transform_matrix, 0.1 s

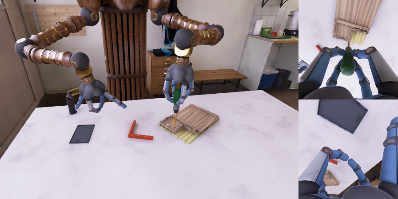R 599 -201 111, -8 20 -98, -91 39 16, 4, tips 0 -12 163, 143 0 160, 0 12 163, -146 0 157. L 745 179 215, -1 -2 -100, -3 100 -2, 30, tips 0 25 178, 26 1 178, 1 -24 178, -23 0 178. Base. Camera 1467 -108 629, -86 18 -48, 19 98 1
right matrix: -0.415 -0.906 -0.082 0.599 -0.897 0.393 0.204 -0.201 -0.153 0.158 -0.976 0.111; gripper: 0.004; thumb: 0.000 -0.012 0.163; index: 0.143 0.000 0.160; middle: 0.000 0.012 0.163; ring: -0.146 0.000 0.157
left matrix: -1.000 -0.025 -0.005 0.745 -0.025 0.999 -0.020 0.179 0.006 -0.020 -1.000 0.215; gripper: 0.030; thumb: 0.000 0.025 0.178; index: 0.026 0.001 0.178; middle: 0.001 -0.024 0.178; ring: -0.023 0.000 0.178
base: 0.000 0.000 0.000

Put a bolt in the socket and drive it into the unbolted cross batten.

right matrix: -0.193 -0.980 -0.042 0.599 -0.979 0.190 0.076 -0.219 -0.067 0.055 -0.996 0.098; gripper: 0.005; index: 0.147 0.000 0.157
left matrix: -1.000 -0.025 -0.005 0.744 -0.025 0.999 -0.020 0.179 0.005 -0.020 -1.000 0.215; gripper: 0.015; thumb: 0.004 -0.003 0.161; index: -0.017 0.003 0.148; middle: 0.002 0.015 0.151; ring: 0.005 -0.001 0.161
